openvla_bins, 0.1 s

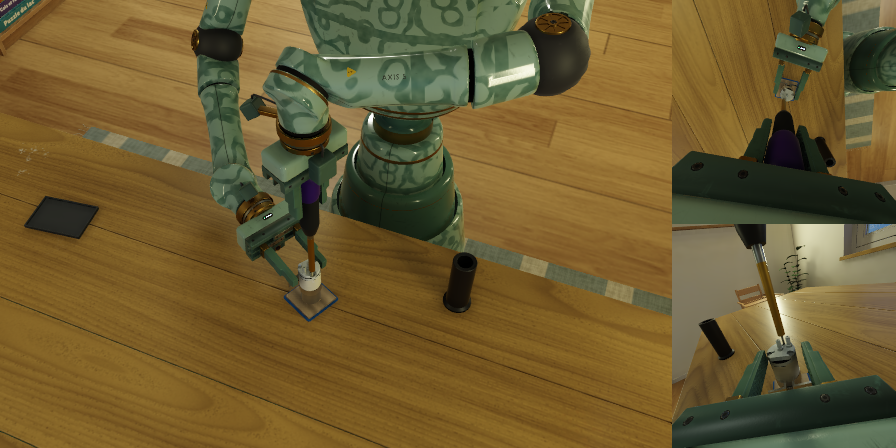R -49 73 1128, 62 67 -40, -78 48 -39, 48. L -40 -31 978, 0 64 77, 74 -52 43, 35. Base. Camera 989, -1 -65 -76

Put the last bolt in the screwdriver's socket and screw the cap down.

128 128 128 128 128 128 111 128 128 128 128 128 128 57 128 128 128
